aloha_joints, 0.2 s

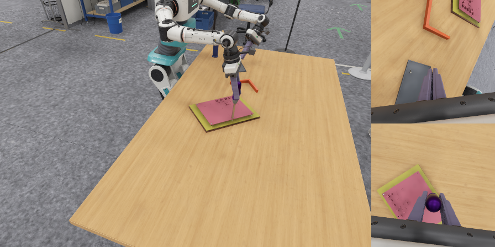R joints 86 66 -81 59 88 -79 -8, 555 -574 172, 26 0 -96, 0 -100 0, 32. L joints 65 16 -63 62 98 -89 4, 490 1 100, -32 -53 -78, -48 -63 62, 2. Torso joints 344. Base. Camera 647 -1538 783, -26 72 -64, 94 34 0
[1.136, 0.286, -1.103, 1.083, 1.708, -1.550, 0.071, 0.02, 1.500, 1.153, -1.409, 1.023, 1.534, -1.378, -0.138, 0.25, 0.344, 0.000, 0.000, 0.000]

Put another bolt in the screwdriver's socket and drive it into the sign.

[1.136, 0.289, -1.103, 1.038, 1.764, -1.535, 0.170, 0.02, 1.489, 1.148, -1.413, 1.013, 1.537, -1.368, -0.143, 0.00, 0.344, 0.000, 0.000, 0.000]
